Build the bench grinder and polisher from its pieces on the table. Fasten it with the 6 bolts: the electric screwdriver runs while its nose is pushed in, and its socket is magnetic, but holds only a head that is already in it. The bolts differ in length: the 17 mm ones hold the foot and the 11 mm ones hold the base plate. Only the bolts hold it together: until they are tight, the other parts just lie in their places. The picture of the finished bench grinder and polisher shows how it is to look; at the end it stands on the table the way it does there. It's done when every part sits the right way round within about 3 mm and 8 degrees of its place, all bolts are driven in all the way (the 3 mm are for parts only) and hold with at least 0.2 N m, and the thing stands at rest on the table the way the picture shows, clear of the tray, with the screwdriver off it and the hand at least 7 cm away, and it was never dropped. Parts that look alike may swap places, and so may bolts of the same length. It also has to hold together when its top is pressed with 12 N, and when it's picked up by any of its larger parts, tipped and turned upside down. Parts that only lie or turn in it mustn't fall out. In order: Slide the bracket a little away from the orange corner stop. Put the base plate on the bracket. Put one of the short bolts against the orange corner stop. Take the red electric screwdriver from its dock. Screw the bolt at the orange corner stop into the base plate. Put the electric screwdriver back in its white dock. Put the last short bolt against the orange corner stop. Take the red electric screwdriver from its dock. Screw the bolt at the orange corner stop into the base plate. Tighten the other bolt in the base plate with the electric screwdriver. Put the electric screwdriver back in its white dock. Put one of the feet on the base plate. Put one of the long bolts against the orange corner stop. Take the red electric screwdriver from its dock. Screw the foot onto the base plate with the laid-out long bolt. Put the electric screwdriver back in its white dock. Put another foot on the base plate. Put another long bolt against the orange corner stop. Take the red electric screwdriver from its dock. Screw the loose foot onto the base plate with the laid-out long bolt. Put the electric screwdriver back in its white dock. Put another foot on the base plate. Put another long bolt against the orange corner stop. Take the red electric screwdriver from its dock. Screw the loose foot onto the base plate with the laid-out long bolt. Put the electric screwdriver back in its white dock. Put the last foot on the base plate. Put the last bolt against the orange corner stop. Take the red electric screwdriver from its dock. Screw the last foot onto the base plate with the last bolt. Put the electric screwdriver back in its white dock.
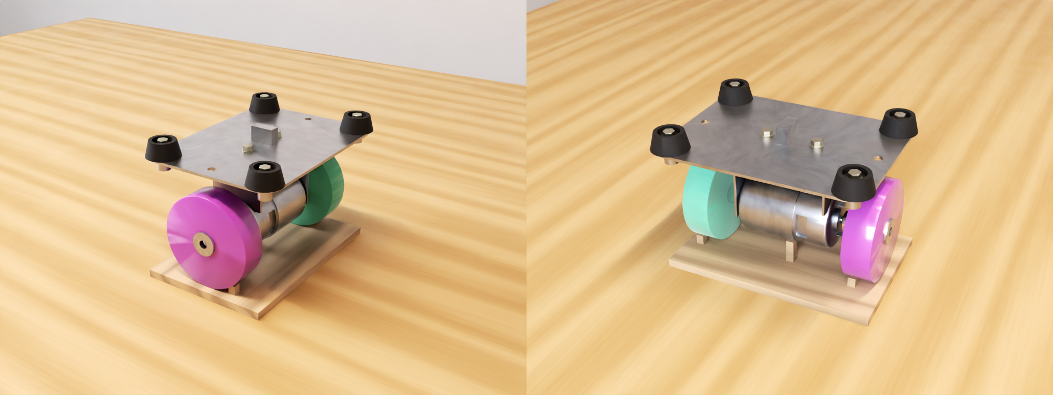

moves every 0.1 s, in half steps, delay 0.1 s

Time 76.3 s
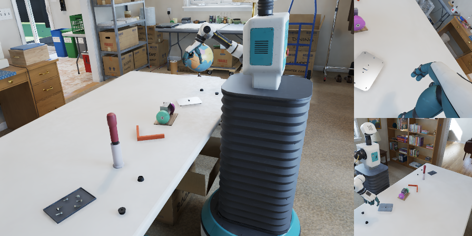C525 R518623701509600501403509477082t515499624i524595626m506595625r490540566l479539560e602607679

R492576490496454509500
R492564490498462512500
R494546491498474510500
R498528491499484506500
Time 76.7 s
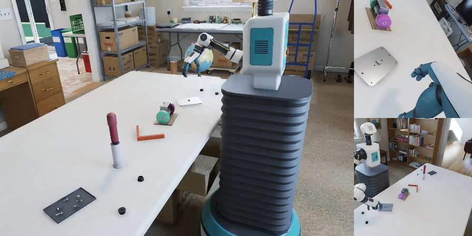C525 R516637699502600499413502451082t515498624i524595625m506595625r490540566l479539560e600611676

R499512494499492504500
hold
hold
hold
